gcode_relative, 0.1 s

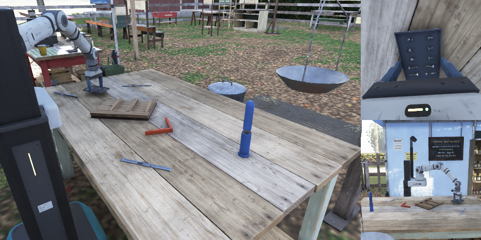R 564 -484 42, 1 0 -100, -51 86 0, 96. Base. Camera -1060 9 578, 73 -53 -44, -59 -81 0

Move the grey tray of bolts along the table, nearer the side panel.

G91 G1 X-4.7 Y9.4 Z4.7 A0.0 B0.0 C-1.4 S85.9
